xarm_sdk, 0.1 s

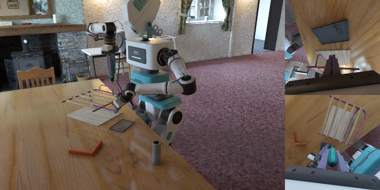R 366 49 1088, 0 0 -100, -86 -51 0, 28. L 385 100 854, 0 -69 -72, 96 20 -20, 2. Base. Camera 1086 1335 1477, -56 -76 -35, -80 60 -2
right.set_servo_cartesian([366.4, 48.7, 1088.3, -180.0, -0.2, -59.4])
right.set_gripper_position(186)
left.set_servo_cartesian([384.6, 100.3, 854.1, -164.5, 41.7, 112.3])
left.set_gripper_position(10)
base.move(0.0, 0.0, 0.0)

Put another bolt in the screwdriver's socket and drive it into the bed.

right.set_servo_cartesian([363.4, 55.4, 1083.7, -179.8, -0.1, -59.9])
right.set_gripper_position(0)
left.set_servo_cartesian([377.3, 88.7, 867.1, -164.4, 54.2, 109.0])
left.set_gripper_position(0)
base.move(-0.2, 0.1, 0.0)
